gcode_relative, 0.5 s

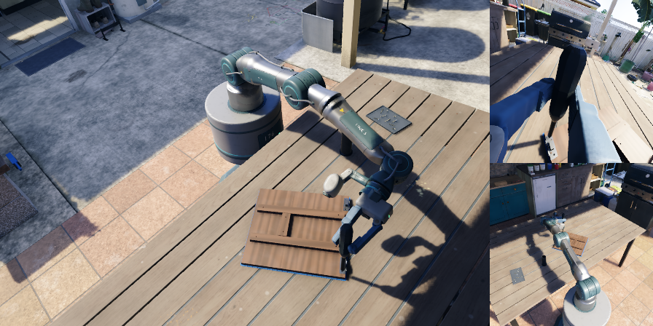R 787 -378 937, -2 -96 -29, -100 2 1, 29. Base. Camera 1053 -800 1770, -57 40 -72, 69 71 -15

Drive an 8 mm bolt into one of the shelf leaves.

G91 G1 X-0.1 Y-0.5 Z-6.9 A0.0 B0.0 C0.0 S0.0
